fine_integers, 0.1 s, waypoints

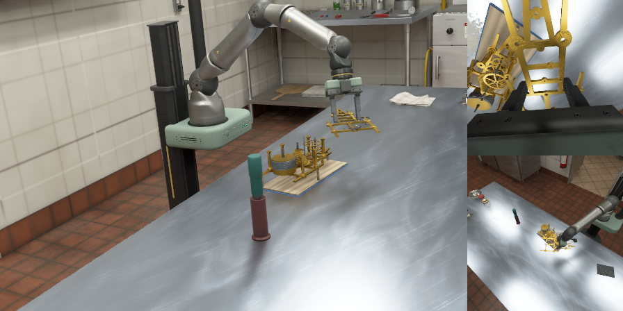R 695 -173 922, 19 -28 -94, 84 55 1, 62. Base. Camera 1361 -1894 1443, -51 80 -32, 85 51 -9
69496,-17345,92221,13474,24834,-2271,6173,0,0,0

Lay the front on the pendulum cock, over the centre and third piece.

67944,-19352,92836,14934,23991,-2646,5165,-19,-24,-6
